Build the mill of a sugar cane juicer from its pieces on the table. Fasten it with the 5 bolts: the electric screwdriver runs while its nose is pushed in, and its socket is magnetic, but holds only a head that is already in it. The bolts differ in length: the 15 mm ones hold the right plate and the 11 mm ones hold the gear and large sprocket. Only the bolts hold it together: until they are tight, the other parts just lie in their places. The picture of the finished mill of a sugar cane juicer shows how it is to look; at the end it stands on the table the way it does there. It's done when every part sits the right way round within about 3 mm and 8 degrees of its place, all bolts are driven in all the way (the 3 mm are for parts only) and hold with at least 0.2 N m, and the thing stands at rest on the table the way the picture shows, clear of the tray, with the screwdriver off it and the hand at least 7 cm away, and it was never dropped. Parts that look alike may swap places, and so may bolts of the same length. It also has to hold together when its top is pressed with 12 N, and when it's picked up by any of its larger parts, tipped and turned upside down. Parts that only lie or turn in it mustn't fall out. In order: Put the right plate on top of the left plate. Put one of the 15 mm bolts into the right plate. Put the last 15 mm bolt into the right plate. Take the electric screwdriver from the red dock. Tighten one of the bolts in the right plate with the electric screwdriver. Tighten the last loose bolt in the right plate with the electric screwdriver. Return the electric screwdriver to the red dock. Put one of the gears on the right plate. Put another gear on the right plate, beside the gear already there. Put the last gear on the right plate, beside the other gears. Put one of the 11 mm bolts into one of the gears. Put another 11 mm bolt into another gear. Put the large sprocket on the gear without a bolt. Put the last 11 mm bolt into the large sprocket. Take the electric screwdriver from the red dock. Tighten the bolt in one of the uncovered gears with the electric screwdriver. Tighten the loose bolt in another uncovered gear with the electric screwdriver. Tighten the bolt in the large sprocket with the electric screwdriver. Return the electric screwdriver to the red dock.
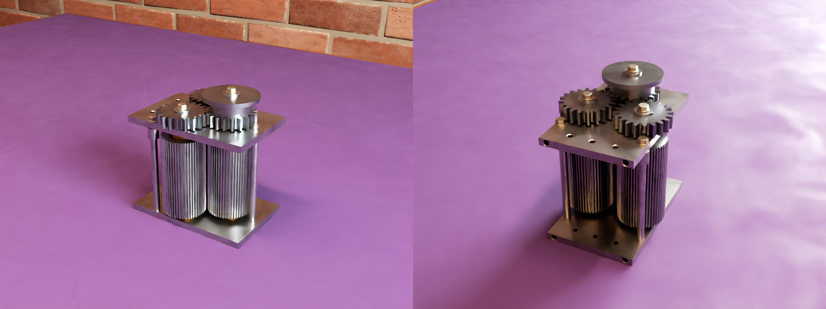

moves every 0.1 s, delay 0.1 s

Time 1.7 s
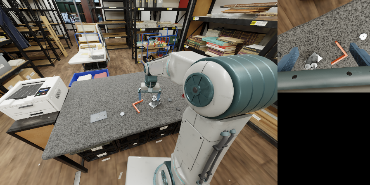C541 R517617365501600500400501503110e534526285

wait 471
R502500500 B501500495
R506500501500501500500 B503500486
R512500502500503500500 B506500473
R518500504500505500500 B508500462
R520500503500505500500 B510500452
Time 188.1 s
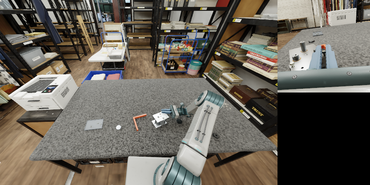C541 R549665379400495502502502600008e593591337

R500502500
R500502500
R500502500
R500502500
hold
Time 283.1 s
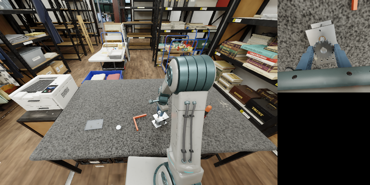C541 R540658366500600499471501596043e532534308

R501505500
hold
R500500500500500500500
hold
hold
hold
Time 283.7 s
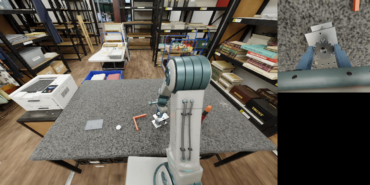C541 R540661365500600499472501596043e531535310

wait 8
R500501499
R500502498
R500503498
hold
R501502499
R501502499
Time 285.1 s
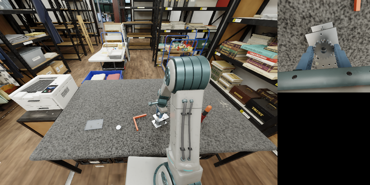C541 R540662365500600499472501596043e531536310

R500503500
R499502500
R500502500
R500502500
R500503500
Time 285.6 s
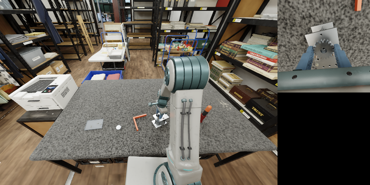C541 R540663365500600499472501596043e531536311

hold
R500502500
R500502500
R500503500
R500502500
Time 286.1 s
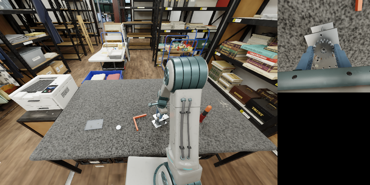C541 R540665365500600499472501596043e531537312

R500502499
R500502500
R500502500
R500502500
R500502500
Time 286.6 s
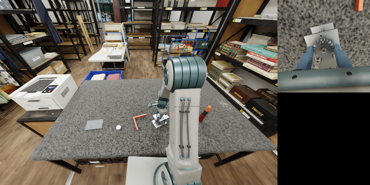C541 R540666365500600499472501596043e531537313

R500502500
R500502500
R500502500
R500502500
R500502500
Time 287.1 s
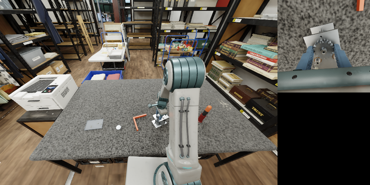C541 R540667365500600499472501596043e531538314

R500502500
R500503500
hold
R500502500
R500502500
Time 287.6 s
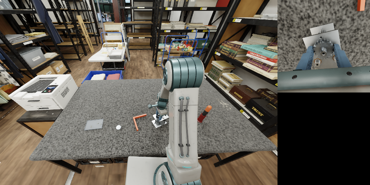C541 R540668365500600499472501596043e531538315

R500503500
R500503500
hold
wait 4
Re495502502
hold
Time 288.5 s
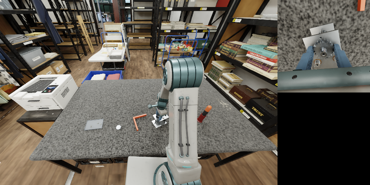C541 R540669365499600499472500596043e531538316

hold
hold
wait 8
R500503500500500500514
R500502500500500500507
R499501500
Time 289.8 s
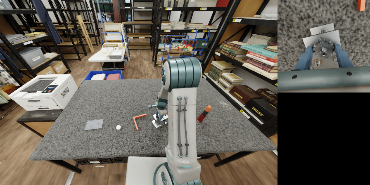C541 R540669365499600499472500596057e530539316

R499498500
hold
hold
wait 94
R500497500
R500491500
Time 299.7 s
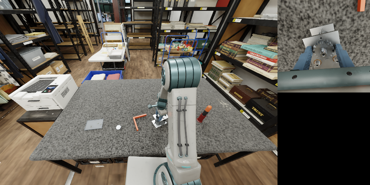C541 R540668365499600499472500596050e530538315

R499483500
R498477499
R495478498500498500524
R487486498500495500500
R478496497500492500500
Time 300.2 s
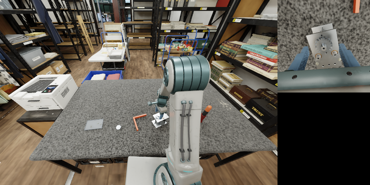C541 R538660365499600500470500596074e530535309

R469505497500490500500
R462509496500487500500
R455511495500484500500
R450511495500483500500
R449511495500483500500
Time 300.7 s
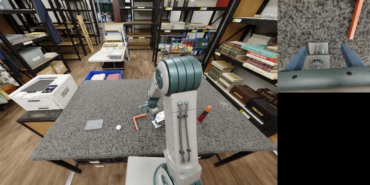C541 R520663362500600500450500587074e524535308

R449510496500483500500
R450511495500482500500
R451512494500482500500
R452512494500483501500
R453512493500483501500
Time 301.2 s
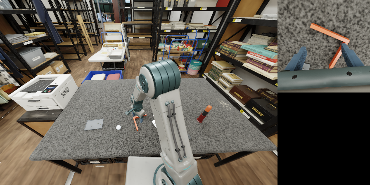C541 R495669360501600499426501567074e513539311

R452511492500482500500
R451511491500482500500
R450512491500483500500
R451513492500484500500
R455513493500485500500
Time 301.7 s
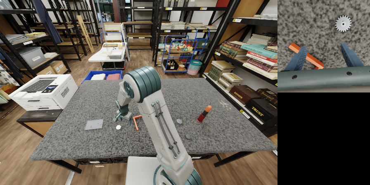C541 R469675356501600499409501541074e501545313

R463515495500487501500
R474520497500491501500
R484523499500495501500
R492521500
R498514500501499500500
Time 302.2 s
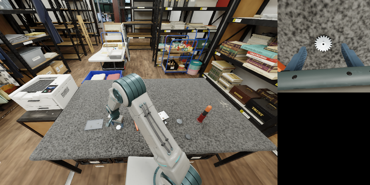C541 R455684354500600499403501525074e491554316

R500506500
hold
hold
R501500500
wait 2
R500500500
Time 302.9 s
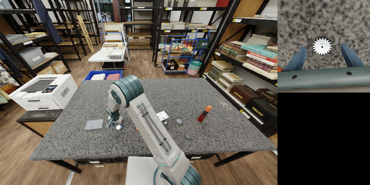C541 R455687354501600500403501525074e489556317

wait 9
R501503500
R502508500
R503511500
R502511501
R501509501499500501500
hold
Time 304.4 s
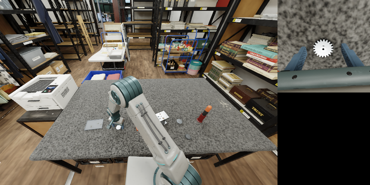C541 R455691354501600500403501525074e488558319

R500501500500500500500
R500499500
R500499500500500500460
R501500500500500500460
R500500500500500500460
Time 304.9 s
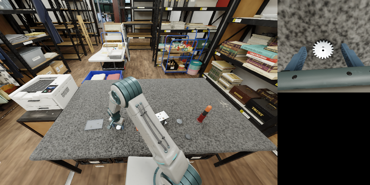C541 R455692355500600499403500525070e488559320

R499500500500500500460
R500500500500500500490
R500500500500500500490
R500500500500500500490
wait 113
R501496500
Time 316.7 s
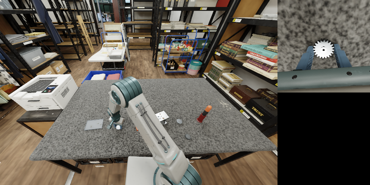C541 R455692355500600499403500525043e488559320

R501489499
R504480500500499500500
R508472501500497500500
R514467503500494500500
R522463503500490500500
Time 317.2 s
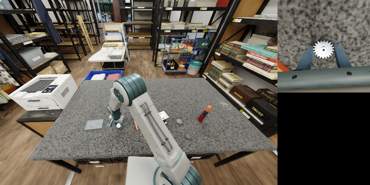C541 R458681355500600500402500520043e494552316

R528461503500488500500
R531459504500488500500
R532459504499487500500
R534460504499486499500
R536462505500485500500
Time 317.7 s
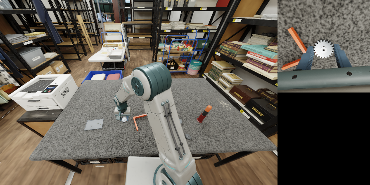C541 R472663357500600499400500500043e508541311

R539466506500484500500
R543472508500483500500
R546481510500482499500
R548489512500481499500
R549494515500480500500
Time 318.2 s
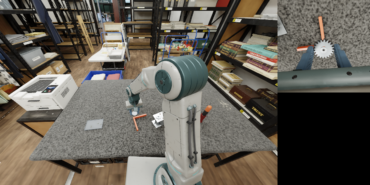C541 R494649361500600500404500471043e523533302

R551498516500479500500
R551501514500479500500
R550504510500479499500
R549509505500480499500
R549513500500480500500
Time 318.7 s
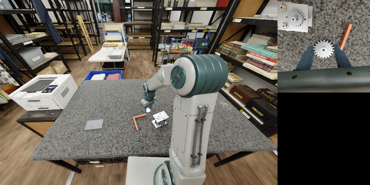C541 R519649368501600500421500438043e534532303

R548516497500480500500
R547517494500481500500
R544517494500483499500
R538516494500486499500
R529515494500489500500
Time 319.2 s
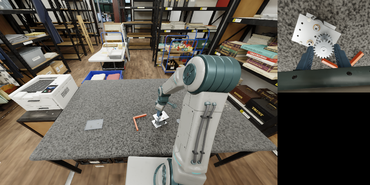C541 R543657366501600499445500416043e544533306

R519515495500492500500
R510514497
R504511499
R501506500
hold
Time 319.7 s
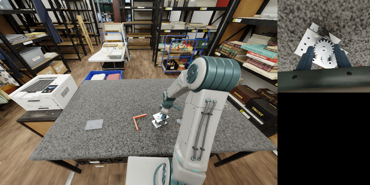C541 R550664364501600499453500411043e549536310

hold
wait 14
R501500499501499500500
R502501499
R501502500
R500502500
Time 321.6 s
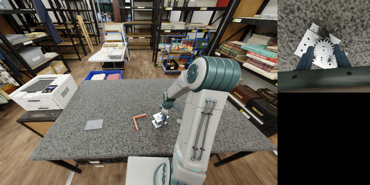C541 R551665364501600500454501411043e549536310

R500502500
R500502500
R500503500
hold
hold
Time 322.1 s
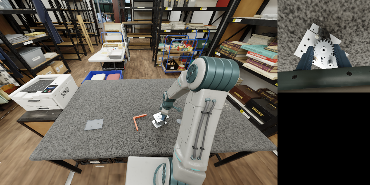C541 R550666364501600500454501411043e549537311

R500501499
R500502500
R501503500
hold
R500502499
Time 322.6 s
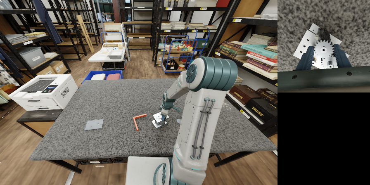C541 R550667364501600500454500411043e549537312

R500502499
R501502500
R501502500
R501502500
hold
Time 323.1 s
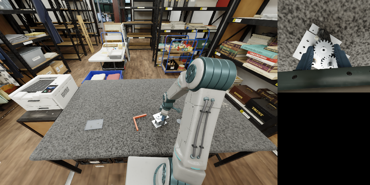C541 R550668364501600500454501411043e549537313

hold
hold
hold
Re504501501
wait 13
R501502500500500500514
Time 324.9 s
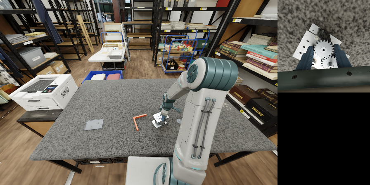C541 R550668364501600500454500411043e550538313

R500501500500500500507
R500499500
hold
hold
hold
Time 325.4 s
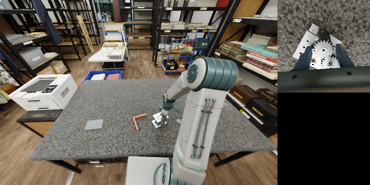C541 R550668364501600500454500411050e550537312

hold
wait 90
R500498500
R500492500
R501484500
R502479499
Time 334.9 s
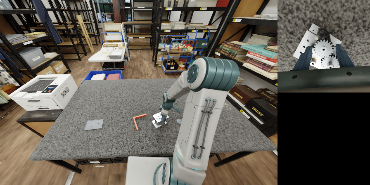C541 R550666364501600500454501411050e550536310

R505480497500500500524
R510488494
R517498490500499500500
R525508485
R532513481499498500500
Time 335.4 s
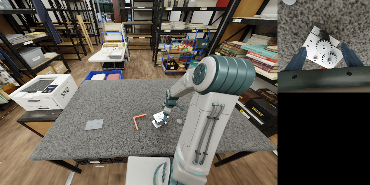C541 R556660361501600500455501411074e552534304

R538516479500498500500
R541517477500498500500
R543517476500498500500
R543517475
R543518475500498499500
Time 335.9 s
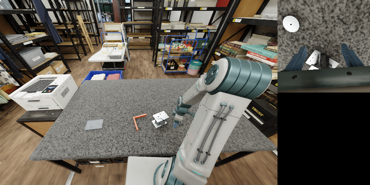C541 R573667351500600500458500409074e560535304

R542518475
R539519477499498500500
R535520480
R525525485500499500500
R515527490
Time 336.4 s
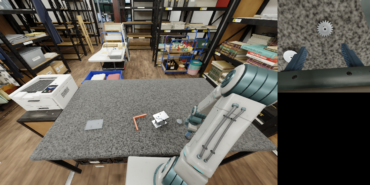C541 R595678338500600499460499408074e577542304

R507524495
R503518497500500499500
R500509499
R499503500
hold
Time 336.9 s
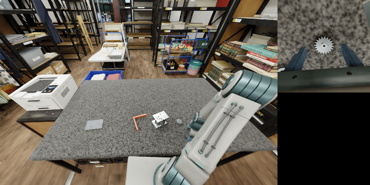C541 R598688336501600500461500408074e581547308

hold
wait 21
R500501499
R501505499
R502509498
R502511498
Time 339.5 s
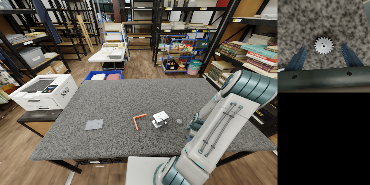C541 R598688336501600500461500408074e582547309

R502509498
R501505499
hold
hold
R500500500500500501460
